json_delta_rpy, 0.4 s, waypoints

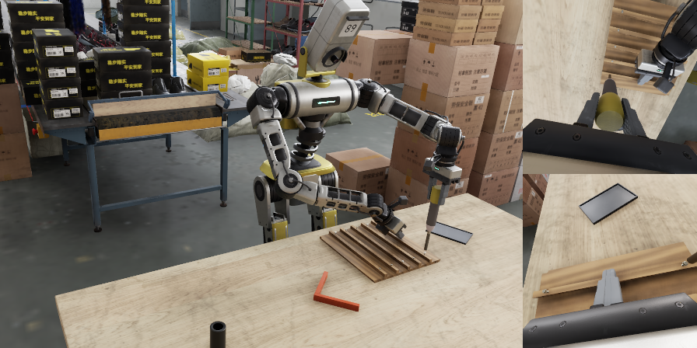R 399 165 37, -1 70 -71, 100 2 0, 0. L 518 167 234, 0 0 -100, -100 2 0, 36. Base. Camera 1486 -1018 897, -80 45 -39, 47 88 5

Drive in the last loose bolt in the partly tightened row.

{"right": {"position": {"x": -0.7, "y": -1.1, "z": -5.7}, "rotation": {"roll": -0.6, "pitch": 0.1, "yaw": 0.0}}, "left": {"position": {"x": 0.2, "y": 0.1, "z": -6.7}, "rotation": {"roll": 0.0, "pitch": 0.1, "yaw": 0.0}, "grip": 0.00}, "base": {"forward": 0.0, "left": 0.1, "turn_left": 0.0}}
